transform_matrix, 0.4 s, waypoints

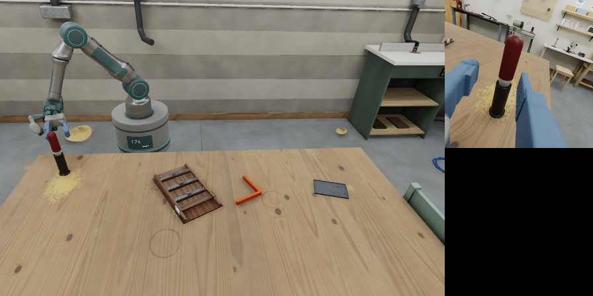R 474 -333 926, 96 24 -14, 24 -97 0, 62. Base. Camera 1669 285 1654, -82 12 -56, 12 99 3
matrix: 0.139 0.238 0.961 0.474 0.032 -0.971 0.236 -0.333 0.990 -0.002 -0.142 0.926; gripper: 0.062
base: 0.000 0.000 0.000

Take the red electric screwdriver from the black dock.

matrix: 0.138 0.238 0.961 0.546 0.032 -0.971 0.235 -0.314 0.990 -0.002 -0.142 0.927
